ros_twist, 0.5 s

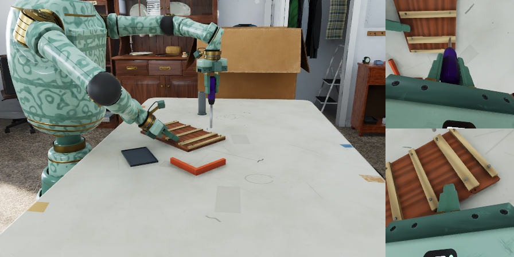R 445 -11 24, 69 41 -60, 51 -86 0, 0. L 578 81 197, -1 0 -100, 81 58 -1, 27. Base. Camera 684 -1241 458, -13 94 -30, 99 13 -1

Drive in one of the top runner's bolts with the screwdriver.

right_twist: {linear: {x: 0.000, y: 0.000, z: 0.001}, angular: {x: 0.00, y: 0.00, z: 0.00}}
right_gripper: {position: 0.000}
left_twist: {linear: {x: 0.003, y: -0.002, z: 0.000}, angular: {x: 0.00, y: 0.00, z: 0.00}}
left_gripper: {position: 0.000}
cmd_vel: {linear: {x: 0.000, y: 0.000}, angular: {z: 0.000}}
